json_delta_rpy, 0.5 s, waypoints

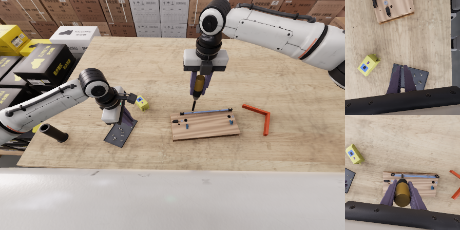R 501 -93 182, 0 0 -100, 0 -100 0, 34. L 418 191 71, 8 -9 -99, -100 -2 -8, 10. Base. Camera 138 1 594, 52 1 -86, 1 -100 0

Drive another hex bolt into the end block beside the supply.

{"right": {"position": {"x": 0.0, "y": 0.0, "z": 1.3}, "grip": 0.19}, "left": {"position": {"x": -0.1, "y": 77.5, "z": -35.8}, "rotation": {"roll": 16.6, "pitch": 4.5, "yaw": -3.6}}}
